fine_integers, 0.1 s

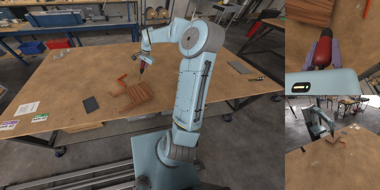R 601 61 259, 9 22 -97, 70 69 21, 30. Base. Camera 13 170 676, 60 -12 -79, -20 -98 0
60069,6144,25929,-11877,-28817,-3690,3043,0,0,0

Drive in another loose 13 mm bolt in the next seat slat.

62856,6698,26255,-11804,-28289,-939,0,-2,1,0
